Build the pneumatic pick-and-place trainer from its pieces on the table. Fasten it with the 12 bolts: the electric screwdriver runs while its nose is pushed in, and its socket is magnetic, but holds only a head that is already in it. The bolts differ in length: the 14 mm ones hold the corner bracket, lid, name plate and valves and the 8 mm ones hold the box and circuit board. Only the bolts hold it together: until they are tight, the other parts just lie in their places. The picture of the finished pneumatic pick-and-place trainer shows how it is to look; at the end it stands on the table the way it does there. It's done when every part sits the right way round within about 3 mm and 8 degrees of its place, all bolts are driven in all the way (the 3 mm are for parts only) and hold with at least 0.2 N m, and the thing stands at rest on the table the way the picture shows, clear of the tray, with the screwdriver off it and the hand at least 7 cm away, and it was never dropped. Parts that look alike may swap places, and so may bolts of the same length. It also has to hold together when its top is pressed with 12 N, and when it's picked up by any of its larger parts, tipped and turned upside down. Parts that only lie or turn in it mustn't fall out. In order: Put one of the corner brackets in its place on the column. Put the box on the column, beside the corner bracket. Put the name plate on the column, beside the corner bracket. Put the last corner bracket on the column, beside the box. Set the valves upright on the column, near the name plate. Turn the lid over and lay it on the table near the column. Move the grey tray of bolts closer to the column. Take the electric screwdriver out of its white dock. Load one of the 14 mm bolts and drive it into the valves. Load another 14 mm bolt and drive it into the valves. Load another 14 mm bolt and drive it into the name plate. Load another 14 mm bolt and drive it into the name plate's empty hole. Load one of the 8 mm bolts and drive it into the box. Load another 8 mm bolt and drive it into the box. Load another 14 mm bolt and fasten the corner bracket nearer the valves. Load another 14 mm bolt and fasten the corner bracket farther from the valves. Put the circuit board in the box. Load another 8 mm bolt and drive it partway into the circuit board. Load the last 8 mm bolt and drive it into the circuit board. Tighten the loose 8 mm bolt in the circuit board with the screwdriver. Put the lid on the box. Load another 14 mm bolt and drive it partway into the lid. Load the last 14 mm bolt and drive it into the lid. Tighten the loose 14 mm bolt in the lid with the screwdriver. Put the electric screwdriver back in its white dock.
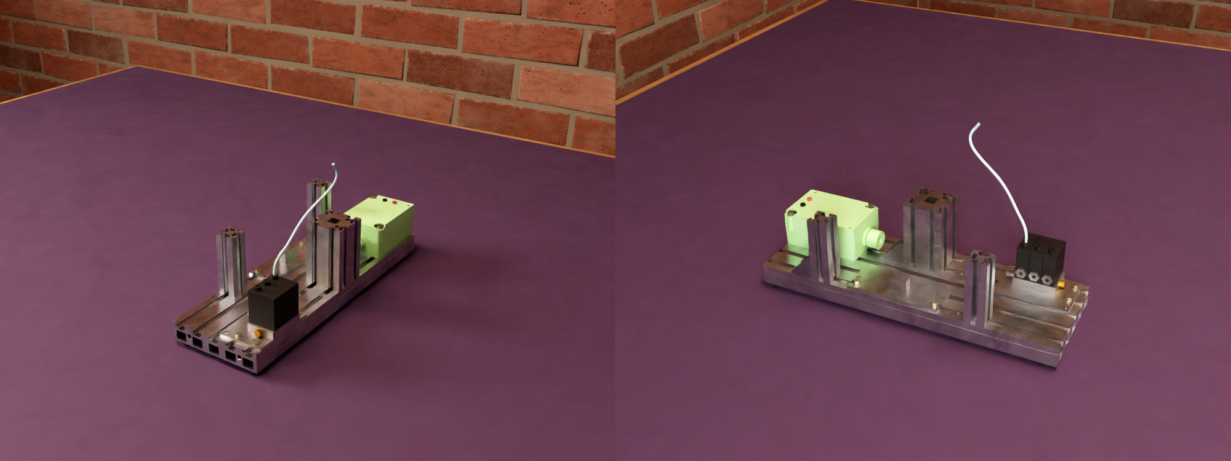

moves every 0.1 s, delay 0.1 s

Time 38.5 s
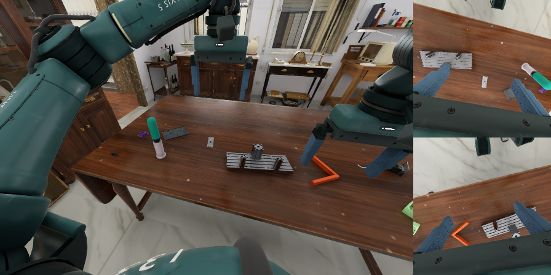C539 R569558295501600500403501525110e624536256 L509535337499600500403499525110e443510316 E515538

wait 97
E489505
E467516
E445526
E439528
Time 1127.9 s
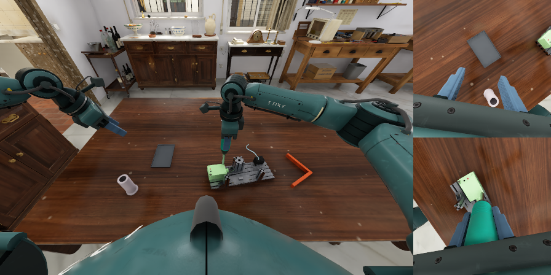C546 R519596335500600499509501600036e587547303 L422582340531590530571499429060e371525258 E500545

R501506500
hold
R500506501
hold
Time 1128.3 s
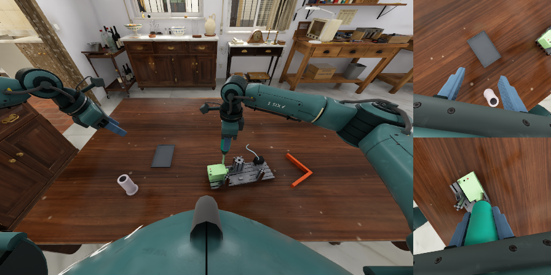C546 R519597335500600499509501600036e587547303 L422582340531590530571499429060e371525258 E500545

R500506500
hold
R500506499
hold
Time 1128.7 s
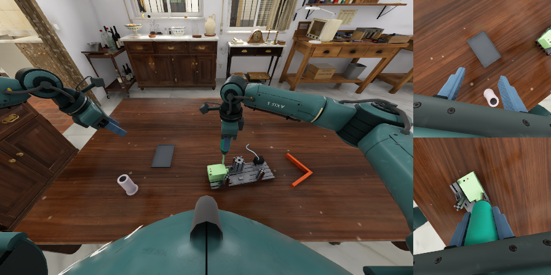C546 R518597335500600499509501600036e587547304 L422582340531590530571499429060e371525258 E500545

R500507500
hold
hold
R501506500
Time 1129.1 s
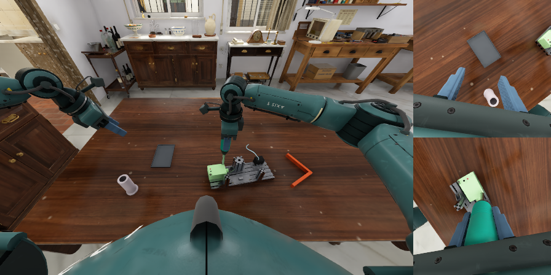C546 R518597335500600499509501600036e587547304 L422582340531590530571499429060e371525258 E500545

hold
R500506500
R500506500
hold
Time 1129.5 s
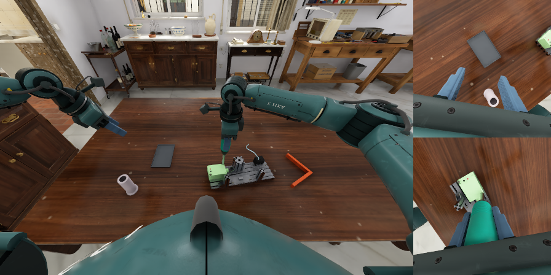C546 R518597335500600499509501600036e587547304 L422582340531590530571499429060e371525258 E500545

R500507500
hold
hold
hold
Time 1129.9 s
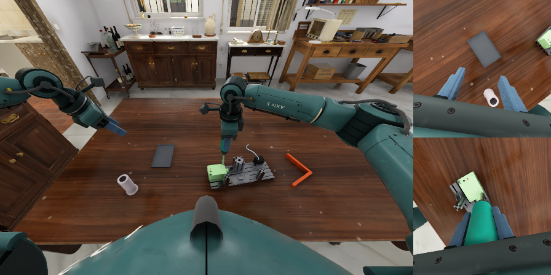C546 R518597335500600499509501600036e587547304 L422582340531590530571499429060e371525258 E500545

hold
hold
hold
hold
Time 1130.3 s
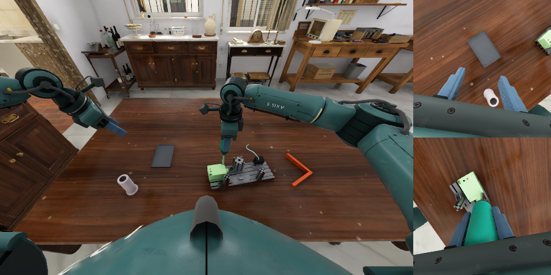C546 R518597335500600499509501600036e587547304 L422582340531590530571499429060e371525258 E500545

hold
hold
R501507500
hold
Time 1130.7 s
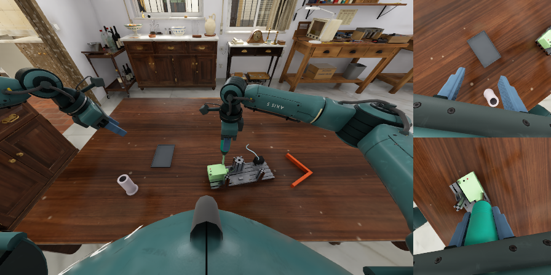C546 R518598335500600499509501600036e587547304 L422582340531590530571499429060e371525258 E500545

hold
R500506500
hold
R500506500
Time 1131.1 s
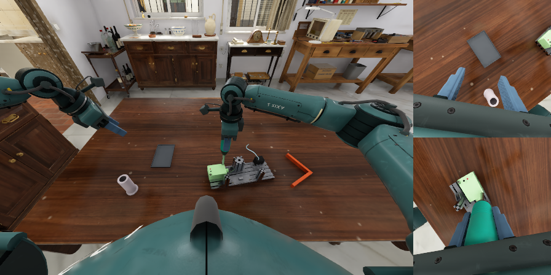C546 R519598335500600499509501600036e587547303 L422582340531590530571499429060e371525258 E500545

hold
R500507500
hold
hold
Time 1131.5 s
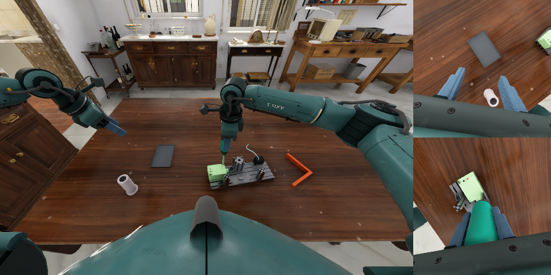C546 R518598335500600499509501600036e587547304 L422582340531590530571499429060e371525258 E500545

hold
hold
hold
hold
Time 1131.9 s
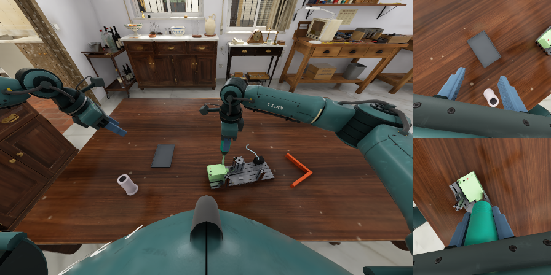C546 R518598335500600499508501600036e587547304 L422582340531590530571499429060e371525258 E500545

hold
hold
Re500511498
hold
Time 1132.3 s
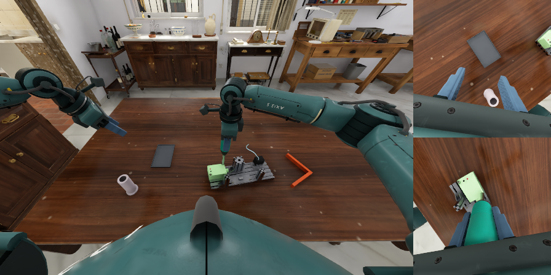C546 R518598335500600499509501600036e587547304 L422582340531590530571499429060e371525258 E500545

hold
hold
hold
hold
